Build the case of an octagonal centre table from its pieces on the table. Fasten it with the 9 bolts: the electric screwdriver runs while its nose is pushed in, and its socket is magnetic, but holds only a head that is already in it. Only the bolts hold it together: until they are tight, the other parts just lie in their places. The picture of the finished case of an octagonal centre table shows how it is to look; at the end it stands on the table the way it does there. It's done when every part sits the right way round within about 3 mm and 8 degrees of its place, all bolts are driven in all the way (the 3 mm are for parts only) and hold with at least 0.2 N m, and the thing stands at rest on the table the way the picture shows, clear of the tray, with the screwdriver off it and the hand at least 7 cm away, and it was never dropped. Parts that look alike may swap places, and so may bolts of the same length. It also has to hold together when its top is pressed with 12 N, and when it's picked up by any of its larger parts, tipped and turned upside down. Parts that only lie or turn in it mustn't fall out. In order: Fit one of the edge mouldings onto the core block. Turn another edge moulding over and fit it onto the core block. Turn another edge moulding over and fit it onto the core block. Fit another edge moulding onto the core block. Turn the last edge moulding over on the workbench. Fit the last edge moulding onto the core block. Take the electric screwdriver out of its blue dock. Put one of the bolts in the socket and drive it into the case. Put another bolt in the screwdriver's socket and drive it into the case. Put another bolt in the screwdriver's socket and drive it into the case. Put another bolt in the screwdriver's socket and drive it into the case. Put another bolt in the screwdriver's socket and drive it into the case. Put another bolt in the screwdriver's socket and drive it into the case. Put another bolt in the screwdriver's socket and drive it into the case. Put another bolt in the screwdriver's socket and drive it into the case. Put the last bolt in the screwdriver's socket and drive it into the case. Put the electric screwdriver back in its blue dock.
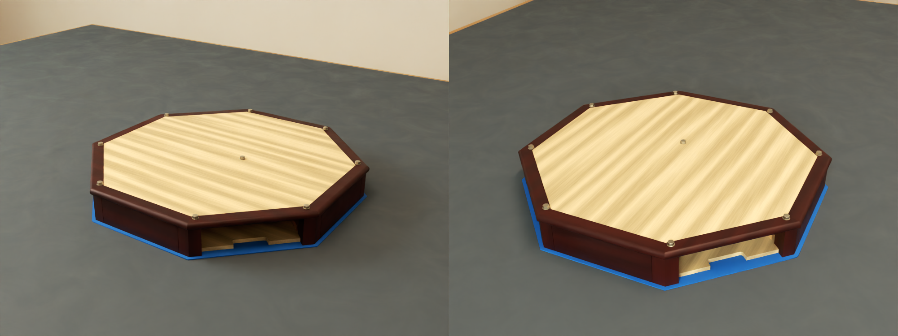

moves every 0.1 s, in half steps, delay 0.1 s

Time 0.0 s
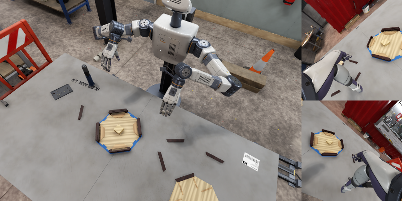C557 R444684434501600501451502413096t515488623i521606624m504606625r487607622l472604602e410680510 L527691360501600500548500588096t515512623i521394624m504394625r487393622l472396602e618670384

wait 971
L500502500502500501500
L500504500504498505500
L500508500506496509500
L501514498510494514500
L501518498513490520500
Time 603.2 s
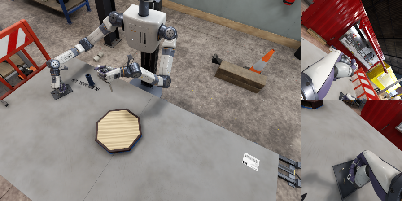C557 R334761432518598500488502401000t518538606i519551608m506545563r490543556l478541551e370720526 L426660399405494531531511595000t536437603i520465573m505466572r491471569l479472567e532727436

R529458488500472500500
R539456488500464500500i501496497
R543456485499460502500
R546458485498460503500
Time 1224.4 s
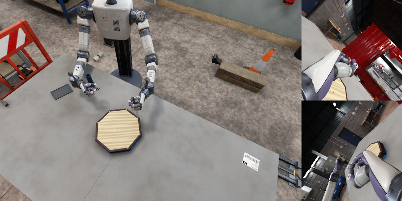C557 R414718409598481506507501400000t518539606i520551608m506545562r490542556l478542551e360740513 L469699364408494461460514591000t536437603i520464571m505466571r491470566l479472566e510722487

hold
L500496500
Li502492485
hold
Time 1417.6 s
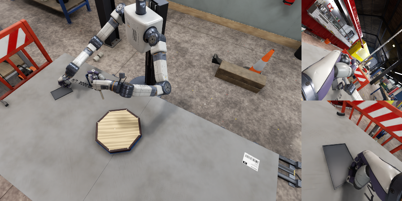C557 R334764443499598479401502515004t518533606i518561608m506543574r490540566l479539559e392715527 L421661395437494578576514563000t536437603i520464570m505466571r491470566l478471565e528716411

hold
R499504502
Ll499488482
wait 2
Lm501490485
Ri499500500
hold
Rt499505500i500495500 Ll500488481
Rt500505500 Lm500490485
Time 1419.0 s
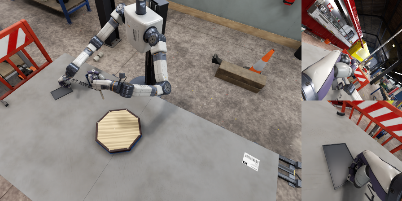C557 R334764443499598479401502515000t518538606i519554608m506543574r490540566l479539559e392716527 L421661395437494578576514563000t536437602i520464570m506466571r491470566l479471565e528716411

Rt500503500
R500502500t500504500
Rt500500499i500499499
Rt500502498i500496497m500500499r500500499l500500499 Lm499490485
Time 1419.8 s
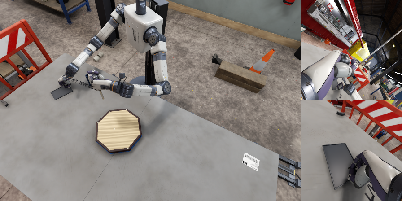C557 R334764443499598479401502515000t518539606i519552608m506543572r490540563l479539557e392716527 L421661395437495578576514563000t536437603i520464570m505466571r491470566l479471565e528716411

R502490501m500500497l500500498 Lm500490485
R500482500m500500497r500500497l500500498
R499478502m500500497l500500498
R499484502m500500497r500501497l500501498
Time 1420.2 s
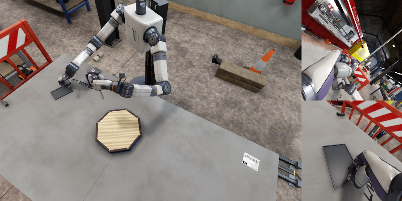C557 R334762443499598479401502516000t518539606i519552608m507544568r490540560l479540554e391715527 L421661395437495578576514563000t536437603i520464570m505466571r491470566l479471565e528716411

Rm500500497l500501498
Rm500500497r500501498l500501498
Rm500501498
Rr499501499l500501499
Rm500501499 Ll498488481
Rr500501499
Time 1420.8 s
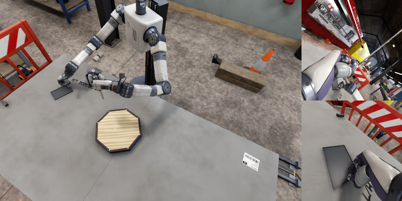C557 R334761443499598479401502515000t518539606i519552608m507545563r490542557l478542551e391715527 L421661395437494578576514563000t536437603i520464570m505466571r491470566l478471565e528716411

Rr500502499
hold
hold
hold
Ll499488482
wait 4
Lm501490485
Ll500488481
hold
Rt500504499
Lm500490485
hold
hold
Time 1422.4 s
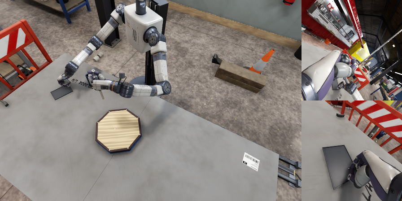C557 R334761443499598479401502515000t518539606i519552608m507545563r490543556l478542551e391715527 L421661395437494578576514563000t536437602i520464570m506466571r491470566l479471565e528716411

hold
R500492500
R501480498
R501460498
R500444500
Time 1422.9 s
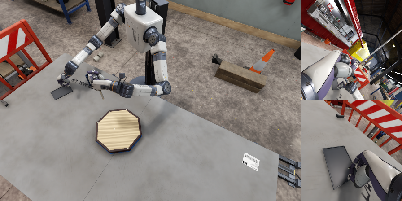C557 R334758443499598479401502515000t518539606i519552608m507545563r490543556l478542551e391715527 L421661395437495578576514563000t536437603i520464570m506466571r491470566l479471565e528716411

R498432499 Li501492486m499490485
R498428499 Lr498489489l499488481
R498432499e483472496
R499450502
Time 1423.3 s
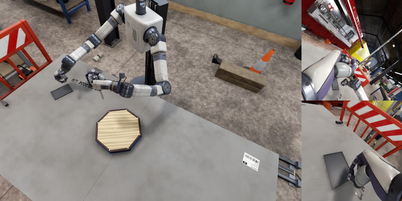C557 R334745442499598479401502515000t518539606i519552608m507545563r490543556l478542551e389711527 L421661395437494578576514563000t536437603i520464570m505466571r491470566l479471565e528716411

R499468502
R500486500
Ri501495497
Li501491487
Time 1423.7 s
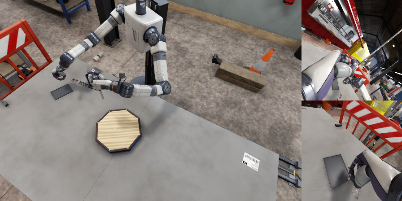C557 R334740443499598479401502516000t518539606i519552608m507545563r490543556l478542551e387708527 L421661395437494578576514563000t536437603i520464570m505466571r491470566l479471565e528716411

Lm500490485
hold
hold
Lr499489489
hold
hold
hold
hold
Ll498488482
hold
hold
Lm501490485
hold
Ll499488482
hold
hold
hold
hold
Lm500490484
Ll500488481
hold
hold
hold
Lm499490485
hold
Li501491488
hold
hold
hold
Lm500490485
hold
hold
Ll499488482
hold
hold
hold
hold
hold
hold
Li501491487
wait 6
Lm501490485
Ll498488481
hold
Rt500503498 Lm500490485
hold
hold
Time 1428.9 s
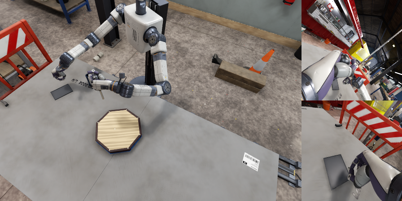C557 R334740443499598479401502515000t518539606i519552608m507545563r490543556l478542551e387708527 L421661395437494578576514563000t536437603i520464570m506466571r491470566l478471565e528716411

hold
Ll499488482
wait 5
Ll500488481
hold
R504496501497500501500 Lm499490485
R517484497489496498500
R532470492479494496500
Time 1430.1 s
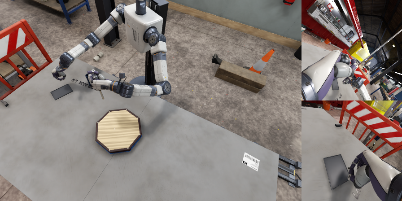C557 R334739442499598479401502515000t517539606i519551608m507545563r490543556l478542551e387708527 L421661395437494578576514563000t536437603i520464570m506466571r491470566l479471565e528716411

R542460487470490495500
R549458484466488494500
R554462480464486493500
R556470480463486490500 Lm500490485
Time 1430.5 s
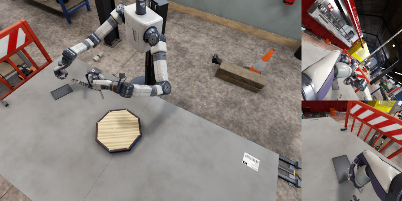C557 R342732439503592462401507508000t517539606i519551608m507545563r490543556l478542551e386714532 L421661395437495578576514563000t536437603i520464570m505466571r491470566l479471565e528716411

R560474477462486492500e512538529
R562480478462488492500
R564486475462488492500e504528534
R564492475462486492500 Ll499488481
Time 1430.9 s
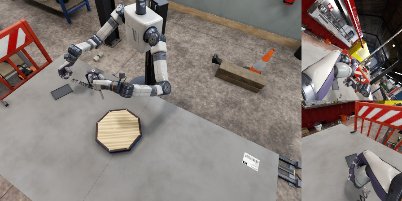C557 R354727434512579441401513497000t517539606i519551608m507545563r490543556l478542551e389721538 L421661395437495578576514563000t536437603i520464570m505466571r491470566l479471565e528716411

R567494475464486493500e507526533
R569494476462486492500e508526532
R570494477462486492500
R570496477462486492500
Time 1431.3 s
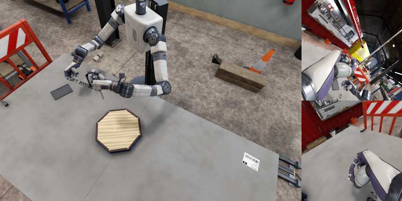C557 R367724428522561424402515484000t517539606i519551608m507545563r490543556l478542551e390726544 L421661395437495578576514563000t536437603i520464570m505466571r491470566l479471565e528716411

R571494472464488493500e538540511
R570494470462488492500
R570496470462486492500
R568496473462486492500
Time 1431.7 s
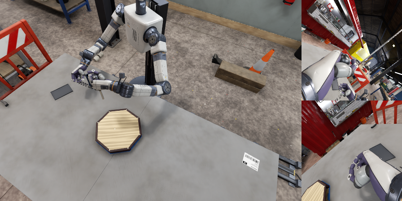C557 R381723423532540414405515472000t517539606i519551608m507545563r490543556l478542551e397734547 L421661395437495578576514563000t536437603i520464570m505466571r491470566l479471565e528716411

R565496473464488493500
R566496472464488493500
R569496471464488493500
R572496471462486492500 Lm501490485
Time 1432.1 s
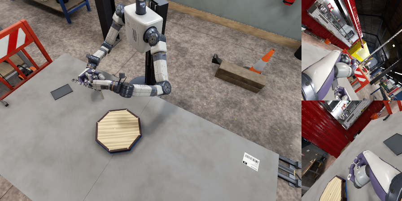C557 R395721417541515410409511460000t517539606i519551608m507545563r490543556l478542551e407741546 L421661395437495578576514563000t536437603i520464570m505466571r491470566l479471565e528716411

R570496470462486492500
R565496471464488493500
R557498475470490495500 Ll498488482
R543498482476492496500
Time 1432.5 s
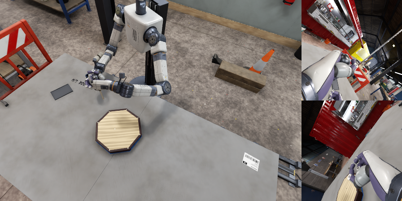C557 R409720411549491414413504450000t517539606i519551608m507545563r490543556l478542551e418745542 L421661395437495578576514563000t536437603i520464570m506466571r491470566l479471565e528716411

R523498491 Lm500490485
R508500498
hold
Ll499488482
